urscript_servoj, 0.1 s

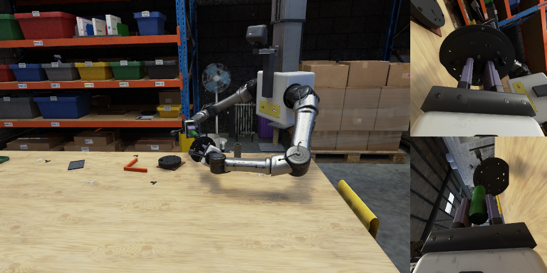R joints 52 41 -66 97 -27 31 -1, 542 -55 166, 15 99 1, 0 2 -100, 30. L joints 43 42 -53 86 147 -56 146, 540 133 127, 0 -100 0, -54 0 84, 24. Torso joints 259. Base. Camera 937 1258 583, -32 -90 -31, -94 35 -3
servoj([0.9003, 0.7104, -1.1550, 1.6855, -0.4651, 0.5484, -0.0181]) # right
rq_move(173) # right
servoj([0.7452, 0.7257, -0.9305, 1.5057, 2.5730, -0.9831, 2.5419]) # left
rq_move(190) # left
set_torso([0.259])
set_base([0.000, 0.000, 0.0000])

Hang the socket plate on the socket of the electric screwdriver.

servoj([0.8943, 0.7075, -1.1470, 1.6836, -0.4594, 0.5517, -0.0239]) # right
rq_move(254) # right
servoj([0.7459, 0.7255, -0.9297, 1.5019, 2.5738, -0.9865, 2.5410]) # left
